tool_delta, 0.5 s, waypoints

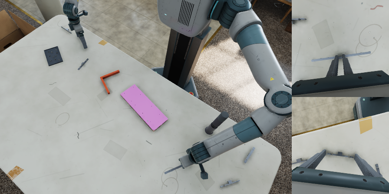R -432 1043 1010, 0 100 -1, 51 0 -86, 120. L 247 1039 166, 0 100 0, -93 0 -38, 17. Base. Camera 1056, 3 88 47, 100 -3 0

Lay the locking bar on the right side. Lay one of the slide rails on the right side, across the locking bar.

R500500500500500500477 L500501483500500500483 B500500500
